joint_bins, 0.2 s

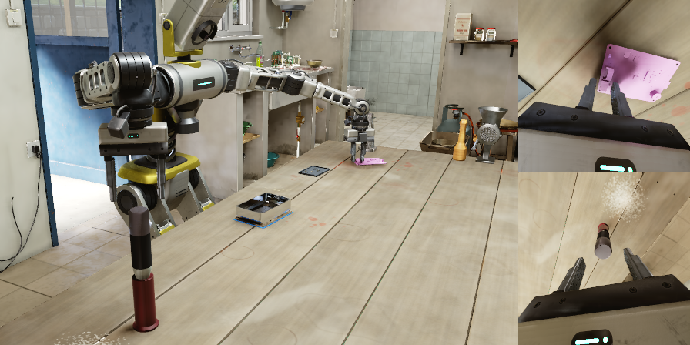R joints 112 70 -101 41 -93 102 21, 396 -653 264, 0 -1 -100, -78 -62 0, 70. L joints 76 64 -103 39 -74 70 100, 426 625 30, 0 1 -100, 80 61 1, 27. Torso joints 378. Base. Camera 967 -1302 553, -44 85 -29, 89 46 1

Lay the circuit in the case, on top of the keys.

128 128 128 128 128 128 128 161 126 126 128 125 129 127 127 63 128 128 128 128
